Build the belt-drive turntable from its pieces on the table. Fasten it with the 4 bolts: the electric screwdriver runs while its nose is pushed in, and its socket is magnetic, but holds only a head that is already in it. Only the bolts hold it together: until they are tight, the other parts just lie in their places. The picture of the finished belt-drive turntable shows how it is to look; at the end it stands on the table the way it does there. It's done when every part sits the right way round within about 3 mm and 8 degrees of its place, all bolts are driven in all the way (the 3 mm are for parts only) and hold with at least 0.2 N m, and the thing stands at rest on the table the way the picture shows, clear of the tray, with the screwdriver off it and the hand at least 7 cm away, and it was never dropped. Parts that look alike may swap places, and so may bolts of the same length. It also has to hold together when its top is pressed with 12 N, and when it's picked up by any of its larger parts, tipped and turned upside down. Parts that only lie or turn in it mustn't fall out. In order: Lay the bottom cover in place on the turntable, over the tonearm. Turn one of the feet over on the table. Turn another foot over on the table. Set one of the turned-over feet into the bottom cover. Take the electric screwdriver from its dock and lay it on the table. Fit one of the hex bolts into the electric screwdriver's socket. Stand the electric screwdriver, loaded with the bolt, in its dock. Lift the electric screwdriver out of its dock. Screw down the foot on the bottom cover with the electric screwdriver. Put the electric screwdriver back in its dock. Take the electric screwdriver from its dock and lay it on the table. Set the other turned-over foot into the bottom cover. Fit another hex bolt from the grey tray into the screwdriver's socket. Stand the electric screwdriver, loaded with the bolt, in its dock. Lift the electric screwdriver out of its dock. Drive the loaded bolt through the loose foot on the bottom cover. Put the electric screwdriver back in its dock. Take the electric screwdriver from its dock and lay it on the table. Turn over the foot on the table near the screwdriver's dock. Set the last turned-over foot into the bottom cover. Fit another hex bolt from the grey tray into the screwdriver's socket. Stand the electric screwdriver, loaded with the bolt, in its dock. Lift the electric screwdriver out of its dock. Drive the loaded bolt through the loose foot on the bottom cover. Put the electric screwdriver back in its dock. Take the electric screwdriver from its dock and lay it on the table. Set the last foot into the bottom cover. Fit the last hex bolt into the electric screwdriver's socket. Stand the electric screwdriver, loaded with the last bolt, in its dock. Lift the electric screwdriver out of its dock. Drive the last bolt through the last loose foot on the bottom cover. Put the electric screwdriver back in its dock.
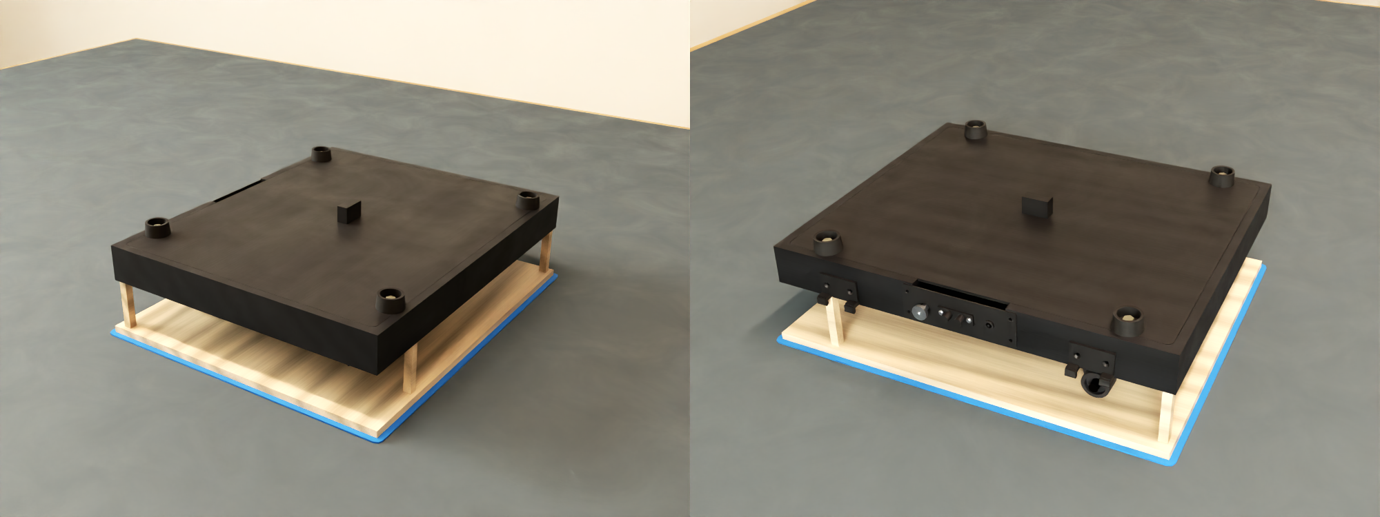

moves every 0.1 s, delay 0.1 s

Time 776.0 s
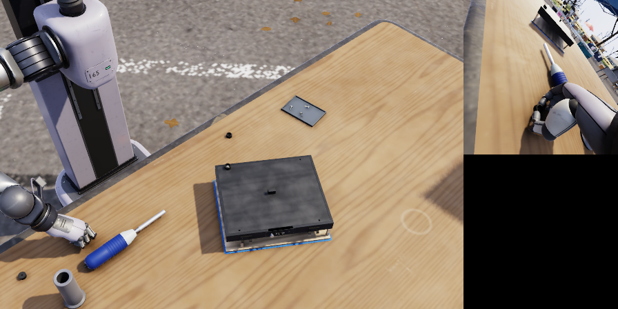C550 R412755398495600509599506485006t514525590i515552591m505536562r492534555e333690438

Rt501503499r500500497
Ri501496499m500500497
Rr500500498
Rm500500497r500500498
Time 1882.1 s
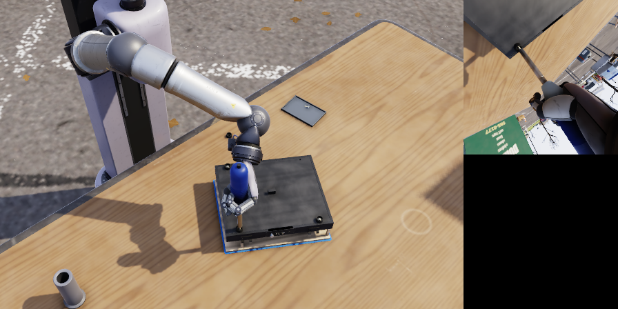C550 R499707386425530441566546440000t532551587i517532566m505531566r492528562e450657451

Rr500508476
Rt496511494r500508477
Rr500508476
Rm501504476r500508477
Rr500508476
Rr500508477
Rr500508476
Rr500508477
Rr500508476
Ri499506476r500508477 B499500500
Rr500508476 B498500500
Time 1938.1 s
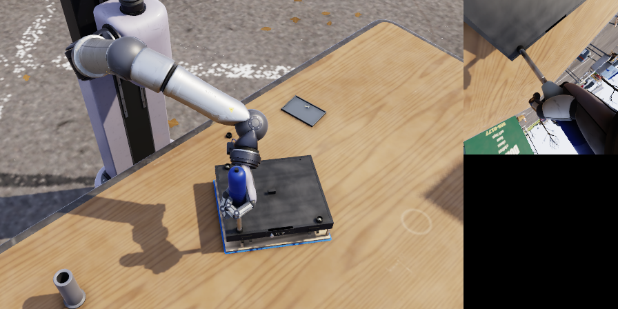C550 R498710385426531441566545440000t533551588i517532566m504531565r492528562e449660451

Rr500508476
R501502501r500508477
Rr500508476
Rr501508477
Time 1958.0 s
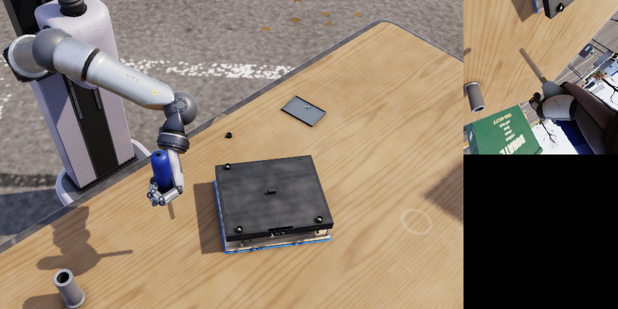C550 R461697385425529440566546440000t532551588i517532566m505531565r492528562e411656453

Rr500508477
Rr500508476
Rr500508477
Ri500506477r500508476
Rt496512493r500508477
Rr500508476
Rr500508477
Rr500508476
R498498501r500508477
R493498497r500508476
R484497492r500508477
R473498485500500500500r500508476
R462498478i499506477r500508477
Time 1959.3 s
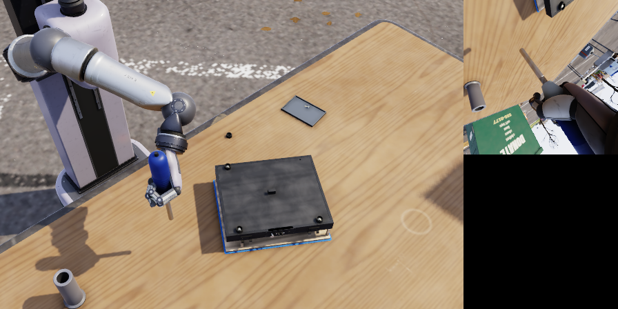C550 R459697384425529440566546440000t533551587i517532566m505531565r492528562e408654452

R451499471500500501500r500508476e464490486
R442498466r500508477
R437497463r501508476
R435497462501500501500r501508477e453495485
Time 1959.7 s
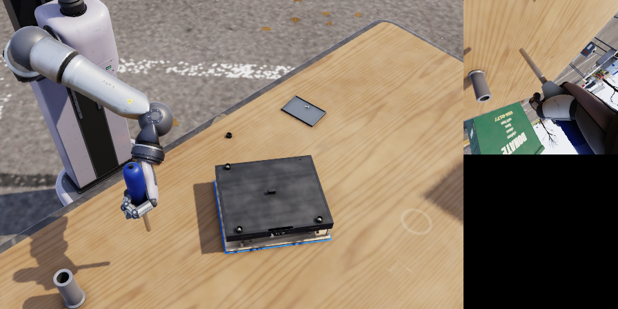C550 R444697374425528440565546440000t533551587i517532566m505531565r492528562e397651447

R436497464r501508476
R439498466500500501500r500508477
R444498469r500508476
R450498472r500508477e467504491
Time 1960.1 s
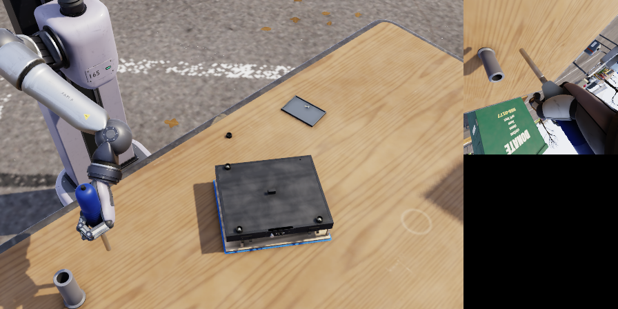C550 R425696363424527440564547440000t533551587i517532566m505531565r492528562e384651444

R458498477500500501500i500506477r500508476
R464499480r500508477
R471499485r500508476
R478499489r500508477
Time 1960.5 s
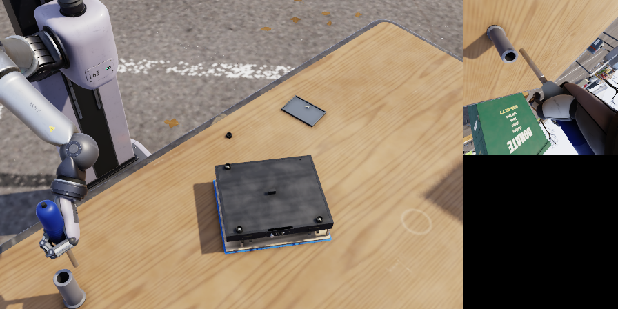C550 R412696355424526440564548440000t533551587i517532566m505531565r492528562e376652442

R486498494r500508476
Rr500508477
Rr500508476
Rr500508477
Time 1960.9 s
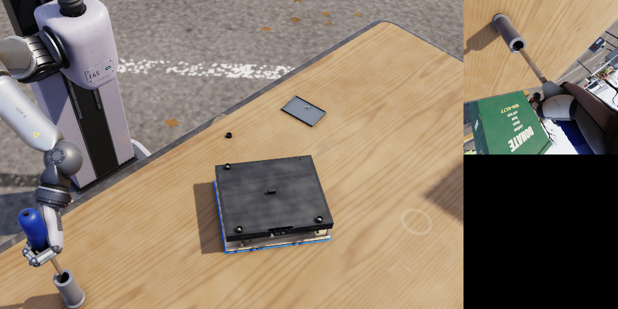C550 R408697352424526440564548440000t533551587i517532566m505531565r492528562e374652442

Rr501508476
Rr501509477
Rr501508476
Rr500508477
Rr500508476
Rr500508477
Rt497512492r500508476
Rr500508477
Rr500508476
Rt496511493r500508477
Rr500508476
Rt496511494r500508477
Rr500508476
Rr500508477
Rr500508476
Rt495511494r500509477
Rr500508476
Rr500509477
Rr500508476
Rr500509477
Rr500508476
Rr500509477
Rr501508476
Rr500509477
Rr500508476
Rr500508477
Rr500508476
Rr500509477
Rr501508476
Rr500509477
R501501502r500508476
R501507501r500508477
R502517501500499500500t496511494r500508476e501506495
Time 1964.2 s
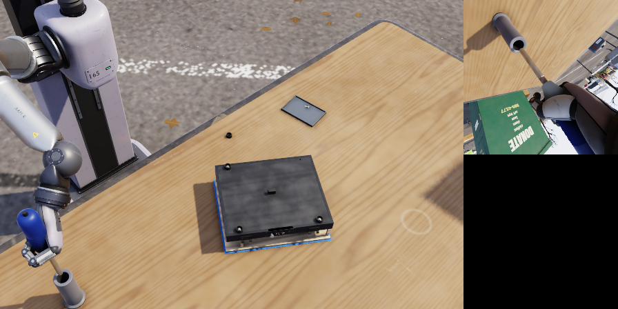C550 R408697352424526440564548440000t533551587i517532566m505531565r492528562e375652441

R502527501r500509477
R501536501r501508476
R501542501r500509477
R501542502i501506477r500508476e507515489
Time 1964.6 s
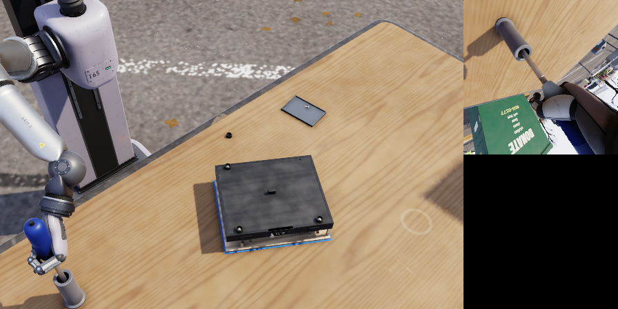C550 R408707352424526440564548440000t533551587i517532566m505531565r492528562e376655439

R501540503r500508477
R500534503r500508476
R499526503r500509477
R499518503r500508476
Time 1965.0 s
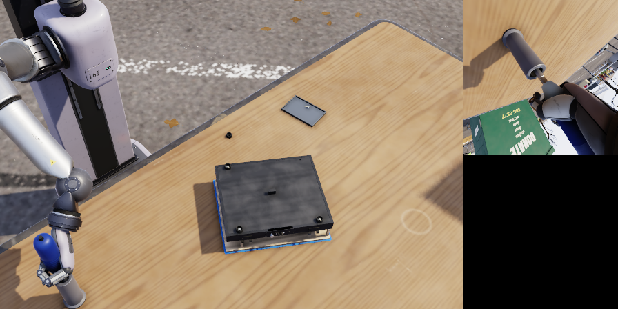C550 R408719352424526440564548440000t533551587i517532566m505531565r492528562e378659437

Ri500506477r500509477
Rr500508476
Rr500509477
Rr500508476
